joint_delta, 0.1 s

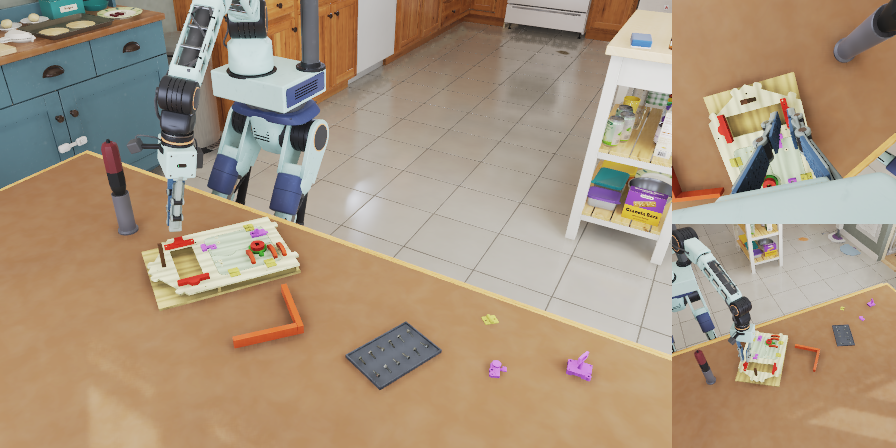R joints -34 57 -12 67 0 53 61, 629 257 95, 13 -12 -98, -55 -84 2, 15. Torso joints 346. Base. Camera 1348 1121 773, -71 -45 -54, -53 85 0

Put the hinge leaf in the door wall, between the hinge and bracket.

R500500500500500500500501 B500508500
